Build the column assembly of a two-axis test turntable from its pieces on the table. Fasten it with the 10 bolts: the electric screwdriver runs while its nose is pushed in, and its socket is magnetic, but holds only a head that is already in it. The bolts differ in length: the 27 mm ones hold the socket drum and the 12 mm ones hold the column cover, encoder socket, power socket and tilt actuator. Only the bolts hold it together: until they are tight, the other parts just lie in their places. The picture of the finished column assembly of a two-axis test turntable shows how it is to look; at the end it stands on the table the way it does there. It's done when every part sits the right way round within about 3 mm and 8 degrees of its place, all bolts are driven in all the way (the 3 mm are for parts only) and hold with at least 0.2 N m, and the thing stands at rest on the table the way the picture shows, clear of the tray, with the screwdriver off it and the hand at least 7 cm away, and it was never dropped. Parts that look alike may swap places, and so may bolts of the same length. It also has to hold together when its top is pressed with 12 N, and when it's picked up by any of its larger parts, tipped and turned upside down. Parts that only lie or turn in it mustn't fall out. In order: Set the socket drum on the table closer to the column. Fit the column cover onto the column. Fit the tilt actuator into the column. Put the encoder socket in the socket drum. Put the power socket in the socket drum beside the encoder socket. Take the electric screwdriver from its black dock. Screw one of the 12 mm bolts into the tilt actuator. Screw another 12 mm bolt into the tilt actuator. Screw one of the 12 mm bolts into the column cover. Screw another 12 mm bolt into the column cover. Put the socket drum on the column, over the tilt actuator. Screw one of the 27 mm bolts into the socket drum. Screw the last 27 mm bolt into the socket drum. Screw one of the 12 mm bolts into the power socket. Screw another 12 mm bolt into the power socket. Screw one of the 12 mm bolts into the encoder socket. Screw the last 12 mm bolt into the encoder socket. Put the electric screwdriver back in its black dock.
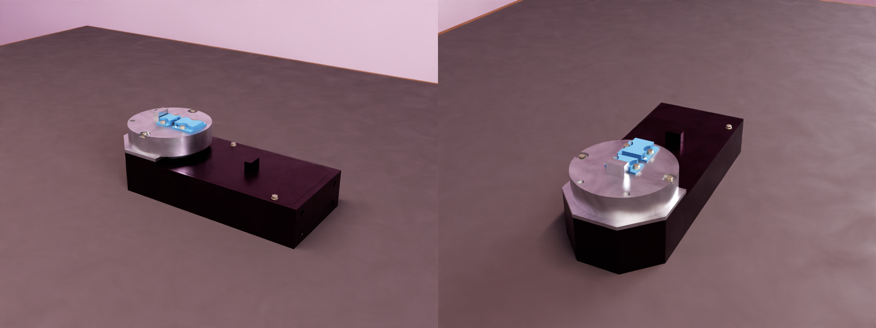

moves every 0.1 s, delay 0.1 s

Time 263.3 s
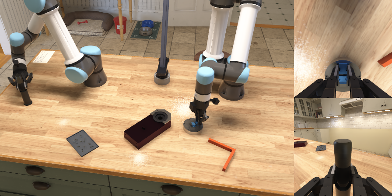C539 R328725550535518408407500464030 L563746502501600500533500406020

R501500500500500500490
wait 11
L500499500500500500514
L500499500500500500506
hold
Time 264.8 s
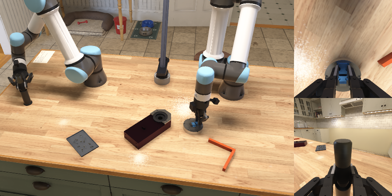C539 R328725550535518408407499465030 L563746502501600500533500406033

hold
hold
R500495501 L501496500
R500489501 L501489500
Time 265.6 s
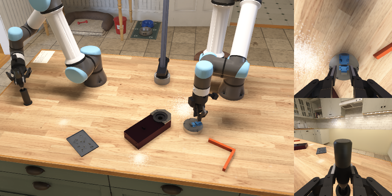C539 R328714550535518408406500465030 L560737502501600500533500406030

R499462501 L458474502500503500500
R501463500 L457473503501503501504
R513472496499496499500 L457474503501503501500
R528484491499491499500 L458476503501503501504
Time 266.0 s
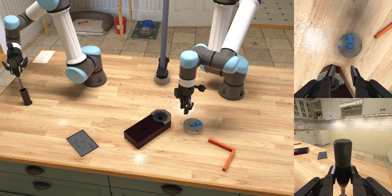C539 R329698550535519408407500464030 L542725503501600500529499404039

R539492487499488500500 L458477503500502501500
R543497486500486500500 L458479503500502500505
R546500484500485500500 L456478503501503501500
R546501484500485500500 L456477503501503501500
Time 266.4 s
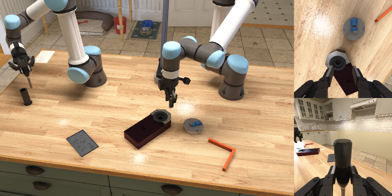C539 R346695544552518416415500448030 L523715505502600499526499403047

R545501485500485500500 L457477502500502501500
R544502485500485500500 L458478502500502501504
R545503483500485500500 L457478503501503501500
R544503483500486500500 L458478504501503501500
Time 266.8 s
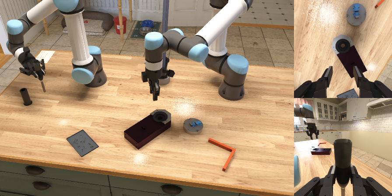C539 R366696537569518430429500430030 L504704506501600499522499402051

R543501484500486500500 L459477504500503501500
R543499485500486500500 L459476502500502501504
R544499485500486500500 L457476501500502500500
R542500486500486500500 L458477502501503500500
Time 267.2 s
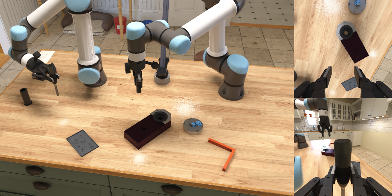C539 R386697530583518446446500416030 L486694507501600499518499402055

R544501485500486500500 L457477503501503501500
R544502484500486500500 L458479503500502501500
R545503484500486499500 L457479501500502500500
R545503485500486499500 L456478500501503500500
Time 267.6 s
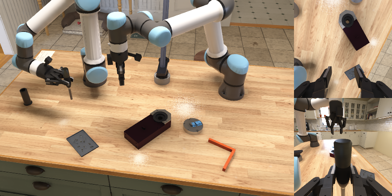C539 R405697523592518466466500406030 L467684509501600500514499401055

R544502486500487500500 L458477500501503501500
R541500485500487500500 L463478501500502501500
R541501485500487500500 L472484501500502500500
R541503485500487500500 L482491501
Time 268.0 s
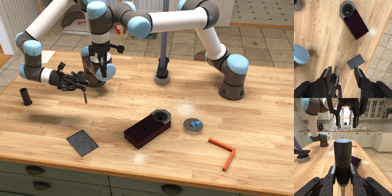C539 R425698517598518488487500401030 L449673509501600500511499401055

R541503485499487500500 L490496499
R539502485499488499500
R530500488500492499500
R520499491500495500500
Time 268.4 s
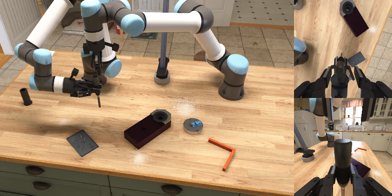C539 R443699511598517507507500400030 L445672509501600500510500400055

R508500496500498500500
R502500498
hold
hold
